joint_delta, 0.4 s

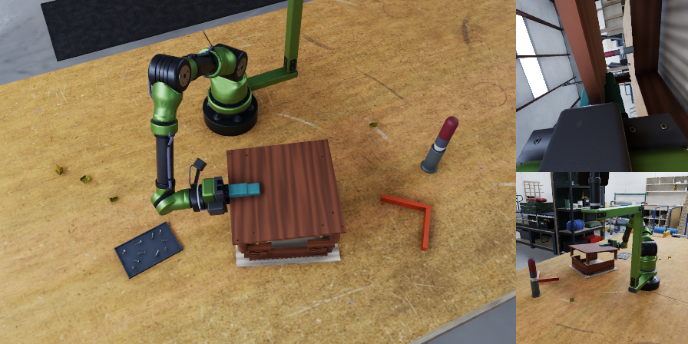R joints 50 51 8 103 23 124 -104, 376 -85 145, 34 94 8, -2 9 -100, 12. Camera 943 -341 1097, -53 24 -81, 41 91 1

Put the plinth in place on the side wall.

R509508509504495499481488
